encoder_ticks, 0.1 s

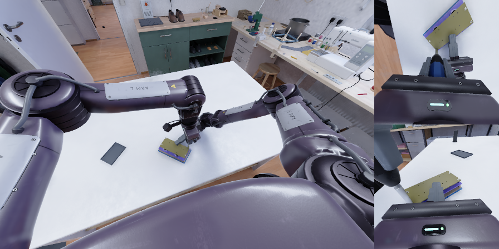R joints 75 41 -130 76 13 60 -124, 445 -80 46, -24 92 -30, 97 26 1, 0. L joints 99 -10 -105 82 -75 11 93, 397 -128 140, 0 -1 -100, 100 1 0, 28. Torso joints 710. Base. Camera 122 -26 652, 56 -19 -80, -33 -95 0
2900,2510,572,2907,2199,2732,635,0,3177,1932,856,2980,1199,2176,3105,28,710,0,0,2048

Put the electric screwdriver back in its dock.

2899,2509,570,2906,2191,2727,631,4,3070,1949,954,2945,1098,2064,3049,0,710,0,0,2048
